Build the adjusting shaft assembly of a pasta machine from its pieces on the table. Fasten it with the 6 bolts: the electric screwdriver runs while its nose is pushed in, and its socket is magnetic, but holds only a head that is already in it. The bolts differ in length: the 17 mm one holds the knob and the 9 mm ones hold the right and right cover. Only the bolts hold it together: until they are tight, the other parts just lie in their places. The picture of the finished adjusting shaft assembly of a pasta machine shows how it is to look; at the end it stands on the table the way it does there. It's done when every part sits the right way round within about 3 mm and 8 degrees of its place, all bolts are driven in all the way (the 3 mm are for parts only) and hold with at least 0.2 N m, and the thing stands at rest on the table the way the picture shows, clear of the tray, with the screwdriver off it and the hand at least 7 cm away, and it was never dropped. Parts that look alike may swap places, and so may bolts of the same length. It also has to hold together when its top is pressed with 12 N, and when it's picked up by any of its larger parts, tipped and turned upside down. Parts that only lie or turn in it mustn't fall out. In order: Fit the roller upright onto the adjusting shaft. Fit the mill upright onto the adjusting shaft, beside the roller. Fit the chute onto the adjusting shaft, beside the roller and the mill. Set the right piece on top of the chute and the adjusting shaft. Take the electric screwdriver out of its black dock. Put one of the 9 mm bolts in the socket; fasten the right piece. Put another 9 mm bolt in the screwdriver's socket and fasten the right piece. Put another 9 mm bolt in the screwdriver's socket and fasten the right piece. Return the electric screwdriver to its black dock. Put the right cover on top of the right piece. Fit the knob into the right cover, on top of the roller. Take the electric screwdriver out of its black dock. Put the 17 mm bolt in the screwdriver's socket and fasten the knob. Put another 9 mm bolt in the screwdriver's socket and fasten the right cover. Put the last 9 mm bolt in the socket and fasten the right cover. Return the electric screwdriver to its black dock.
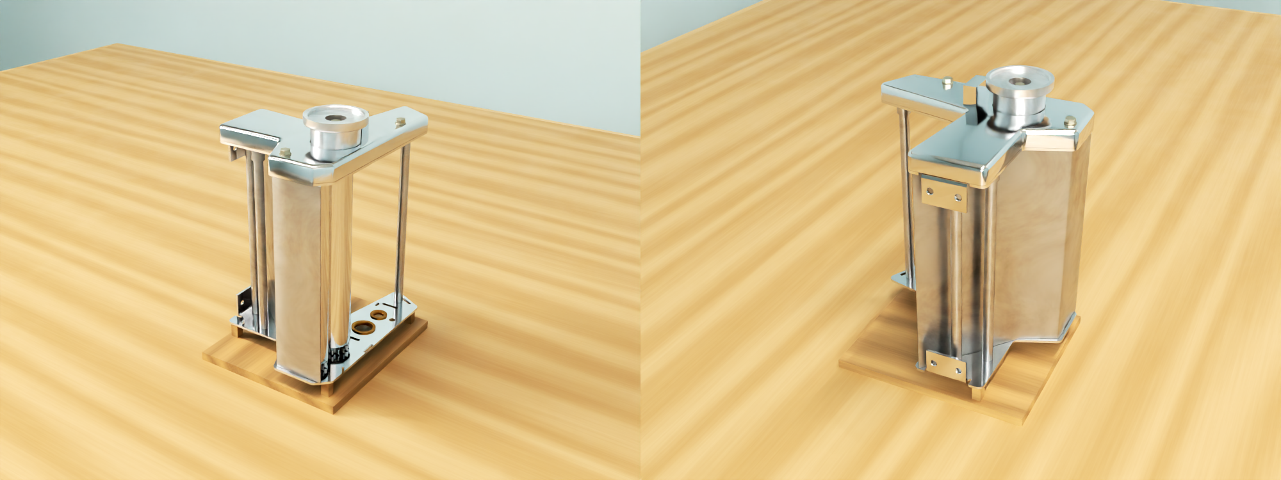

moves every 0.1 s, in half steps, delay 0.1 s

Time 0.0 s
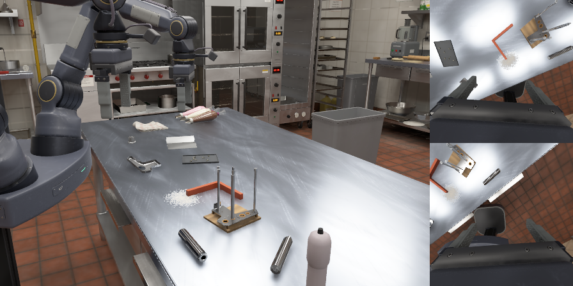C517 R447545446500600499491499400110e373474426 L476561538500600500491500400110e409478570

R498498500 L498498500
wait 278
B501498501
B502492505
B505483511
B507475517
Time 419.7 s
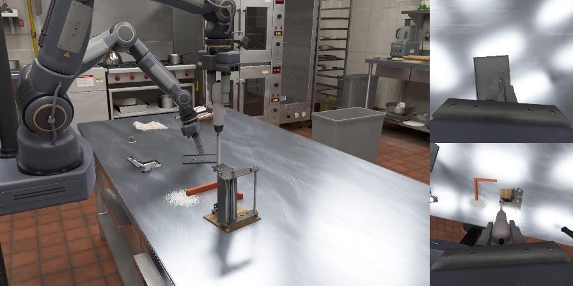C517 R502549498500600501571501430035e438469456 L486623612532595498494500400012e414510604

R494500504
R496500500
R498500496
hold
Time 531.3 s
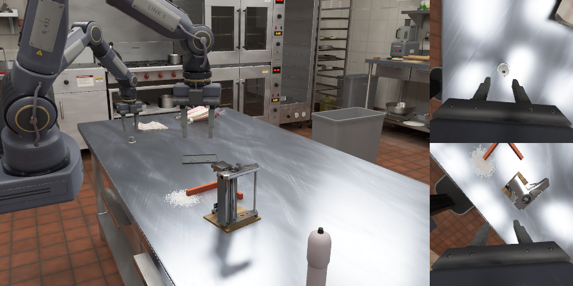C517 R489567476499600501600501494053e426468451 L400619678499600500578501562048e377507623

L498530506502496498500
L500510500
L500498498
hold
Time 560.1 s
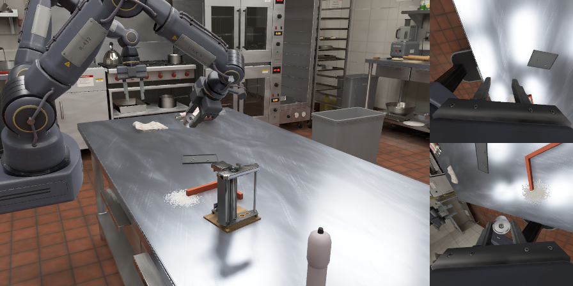C517 R481568523451572549526566430038e450483467 L421570614507599485598495517047e357471593

R524508468500474470500 L475488544521532509500
R524508468500474470500 L475486546521530509500
R524508466498472472500 L482490531514518505500
R524508464498472472500 L491494513506508502500
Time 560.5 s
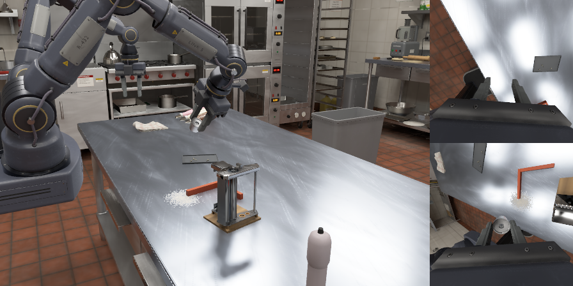C517 R486570517459581541552558437038e449482465 L417567623500600499600500495047e356470592

R526508464498472472500
R524508466498470472500
R524508466496470474500
R524508464494470474500 L498500498
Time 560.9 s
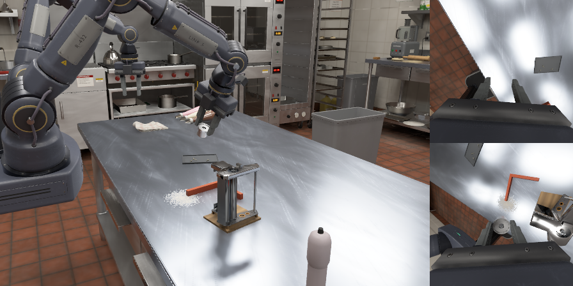C517 R492572509469590531576543452038e447481464 L416567623500600500600500494047e355470592

R526506462494470476500
R526506462492468476500
R528506462493468478500
R530508462493468478500
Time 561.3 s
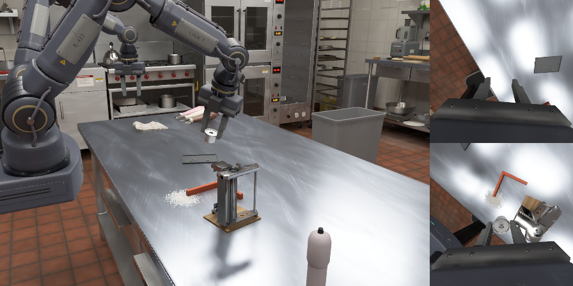C517 R497574502477595521590529467038e447480463 L416567623500600500600500494047e355470592

R529508460491468479500
R529508458491466479500
R529508456489468481500
R531512456489468483500
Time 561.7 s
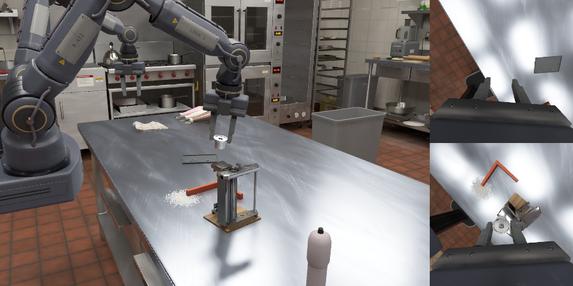C517 R504576494488599511598514488038e447480462 L416567623500600500600500494047e355470592

R533514454489468485500
R531518454487470485500
R524524466491478489500
R511528481493486492500
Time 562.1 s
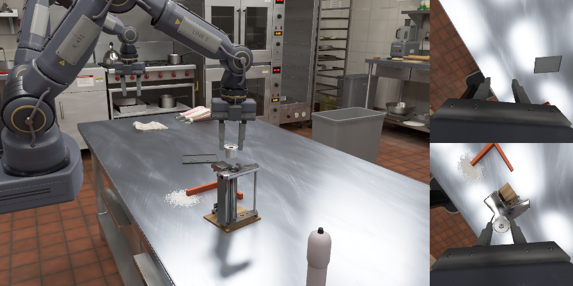C517 R510579485497600501599503510038e448481461 L416567623500600500600500494047e355470592

R503520492
hold
hold
hold
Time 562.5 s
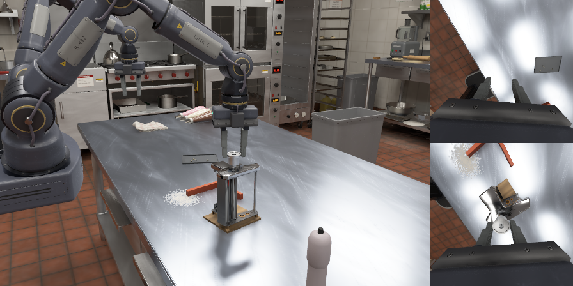C517 R511583483499600499599501514038e449482462 L416567623500600500600500494047e355470592

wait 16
R498500500502500500500
R496502500
R496506500502500498500
R498506500
R500506498
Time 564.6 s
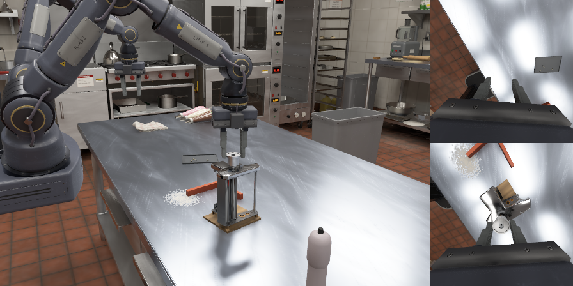C517 R511584483500600500599500513038e449482461 L416567623500600500600500494047e355470592

R500504498
hold
R498500500
hold
hold
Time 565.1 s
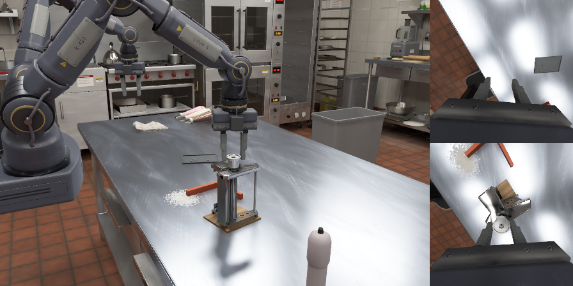C517 R511585483500600500599500513038e450483461 L416567623500600500600500494047e355470592

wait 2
R498504498
R498508498
R498510498
R498506500
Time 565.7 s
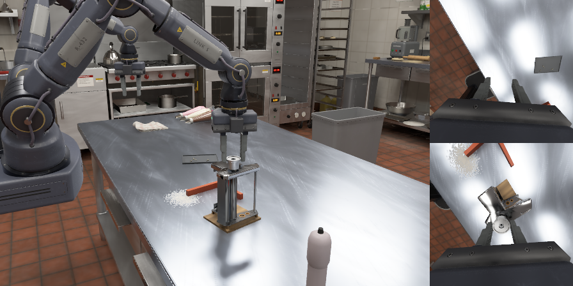C517 R511586483500600500599500513038e450483461 L416567623500600500600500494047e355470592

R498504500
R498502500
hold
hold
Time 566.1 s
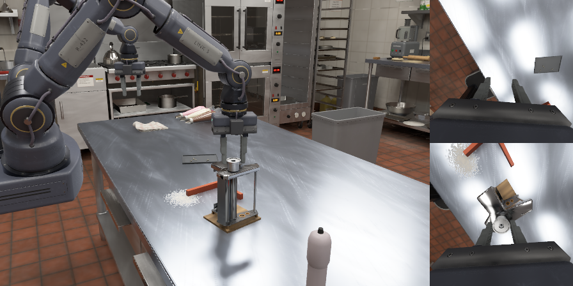C517 R511587483500600500599500513038e451484462 L416567623500600500600500494047e355470592

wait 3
R498500498
hold
hold
R500500500
hold
R496500500
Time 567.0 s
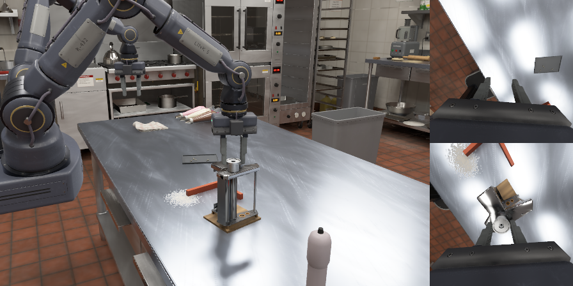C517 R511588483500600500599500513038e451484462 L416567623500600500600500494047e355470592

hold
R498498496
R500500496
R502500498
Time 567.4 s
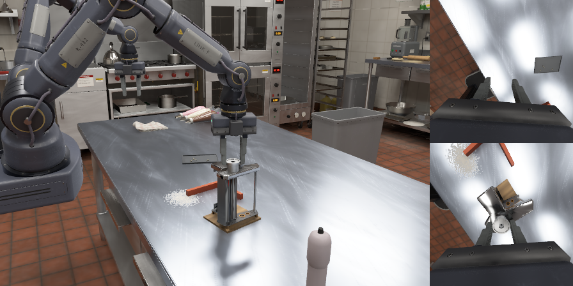C517 R511588483500600500599500513038e451484462 L416567623500600500600500494047e355470592

R500500502
R498500504
R496500502
R494502498
